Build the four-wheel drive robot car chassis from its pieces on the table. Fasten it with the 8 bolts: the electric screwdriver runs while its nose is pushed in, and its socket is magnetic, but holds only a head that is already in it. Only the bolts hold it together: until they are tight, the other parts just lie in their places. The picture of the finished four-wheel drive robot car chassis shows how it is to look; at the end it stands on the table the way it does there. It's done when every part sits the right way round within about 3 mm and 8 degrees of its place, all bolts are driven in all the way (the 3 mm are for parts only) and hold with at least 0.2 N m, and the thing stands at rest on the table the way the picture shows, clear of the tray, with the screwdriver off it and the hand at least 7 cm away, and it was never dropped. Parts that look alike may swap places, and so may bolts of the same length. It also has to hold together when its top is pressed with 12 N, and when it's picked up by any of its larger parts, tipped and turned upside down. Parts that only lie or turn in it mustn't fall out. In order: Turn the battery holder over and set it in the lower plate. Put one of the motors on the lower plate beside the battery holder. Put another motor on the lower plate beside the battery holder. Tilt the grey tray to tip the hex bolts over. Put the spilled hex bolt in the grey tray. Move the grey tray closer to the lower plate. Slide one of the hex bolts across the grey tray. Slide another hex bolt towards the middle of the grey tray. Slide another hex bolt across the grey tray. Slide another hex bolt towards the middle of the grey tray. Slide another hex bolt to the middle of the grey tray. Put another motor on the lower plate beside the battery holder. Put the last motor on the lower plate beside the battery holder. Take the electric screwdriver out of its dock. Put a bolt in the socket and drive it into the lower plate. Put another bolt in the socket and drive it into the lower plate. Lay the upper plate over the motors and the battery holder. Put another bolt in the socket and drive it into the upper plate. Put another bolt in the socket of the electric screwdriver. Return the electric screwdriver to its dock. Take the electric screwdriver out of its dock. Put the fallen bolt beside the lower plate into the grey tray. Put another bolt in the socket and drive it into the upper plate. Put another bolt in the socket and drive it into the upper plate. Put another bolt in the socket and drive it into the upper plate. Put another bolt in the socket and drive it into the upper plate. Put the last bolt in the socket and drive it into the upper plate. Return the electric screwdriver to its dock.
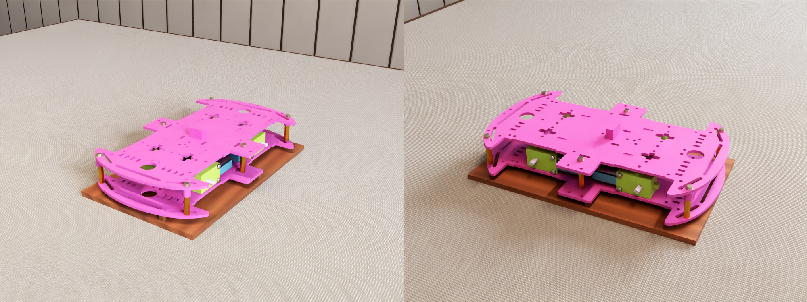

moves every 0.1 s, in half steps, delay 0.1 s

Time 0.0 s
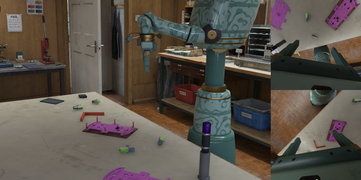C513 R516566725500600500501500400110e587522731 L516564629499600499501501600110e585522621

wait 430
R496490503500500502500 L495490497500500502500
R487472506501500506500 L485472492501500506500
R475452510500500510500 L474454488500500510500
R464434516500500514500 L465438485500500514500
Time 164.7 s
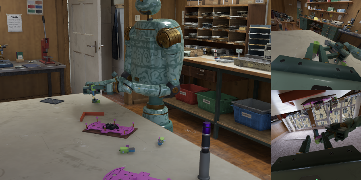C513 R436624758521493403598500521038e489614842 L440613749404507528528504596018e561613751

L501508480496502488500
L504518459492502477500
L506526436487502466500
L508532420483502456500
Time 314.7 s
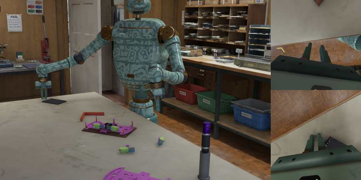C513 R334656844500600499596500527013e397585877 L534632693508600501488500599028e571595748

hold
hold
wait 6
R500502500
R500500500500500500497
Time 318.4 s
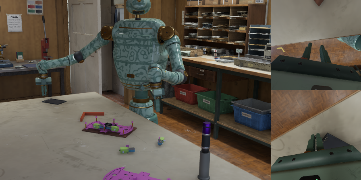C513 R337648842500600500597500523006e397583881 L534632693508600501488500599028e571595748

R560498471500536500500
R573498462500542500500
R579500460500544498500
R578500458500544498500
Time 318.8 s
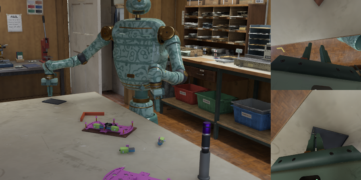C513 R352648835499600500600501493006e402587886 L534632693508600501488500599028e571595748

R577500458500544498500e525522502
R575502460500542498500
R565508464500538498500
R549514474500528500500
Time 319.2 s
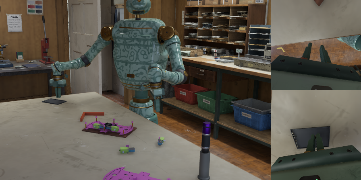C513 R368649826500600500592500462006e407591886 L534632693508600501488500599028e571594748

R526522486500516500500
R509526495
R502522500498500498500
R500514502
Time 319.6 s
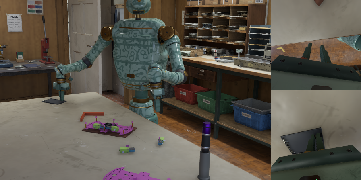C513 R372654824500600499589500455006e410594885 L534632693508600501488500599028e571595748

R500506502500500500500
R502500502500500500507
hold
hold
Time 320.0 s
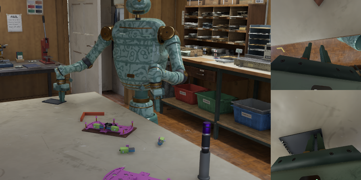C513 R372655825500600499589500455013e410594885 L534632693508600501488500599028e571595748

R500500500
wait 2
R500496500
R500486500
R500478500
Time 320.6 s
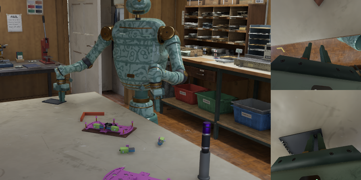C513 R372654824500600499589500455013e410594885 L534632693508600501488500599028e571595748

R502480500e498498502
R500486502
hold
R500498500
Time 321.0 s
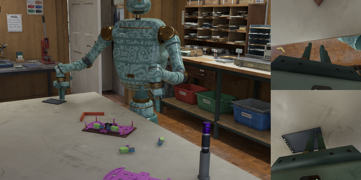C513 R372651825500600499590500455013e409593886 L534632693508600501488500599028e571595748

hold
hold
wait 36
R500498500500500500512
R496496501500484500500
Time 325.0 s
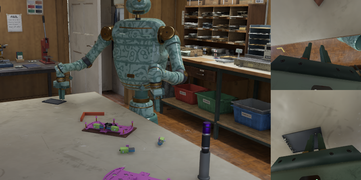C513 R372651824500600499590500455026e409593886 L534632693508600501488500599028e571595748

R488494500500462500515
R482490501500448502500
R482488501500440502515
R482488503502438500500e487490496
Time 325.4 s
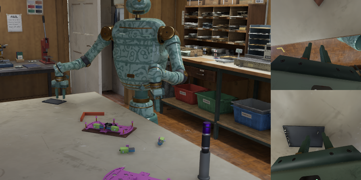C513 R368648824500600500600500497056e406590886 L534632693508600501488500599028e571595748

R482488503502438500515
R482486501500438500500
R480486501500438500515
R480488503500438500500
